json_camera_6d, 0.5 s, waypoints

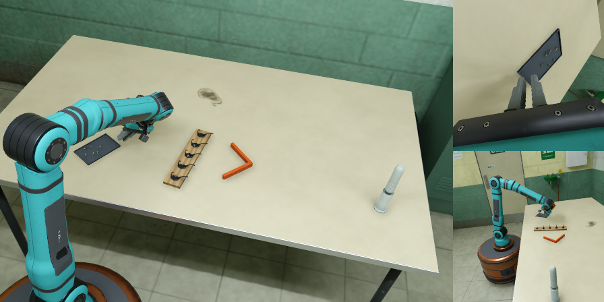R -393 -51 1637, -70 47 54, -66 -12 -74, 12. Base. Camera 1199, 5 -71 -71
{"arm": {"position": [-0.393, -0.051, 1.637], "rotation": [0.282, 0.874, -0.396, -0.659, -0.124, -0.742], "gripper": 0.012}, "base": [0.000, 0.000, 0.000]}

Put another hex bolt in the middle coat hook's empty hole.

{"arm": {"position": [-0.454, -0.053, 1.639], "rotation": [0.564, 0.755, 0.335, -0.154, 0.494, -0.856], "gripper": 0.012}, "base": [0.000, 0.000, 0.000]}
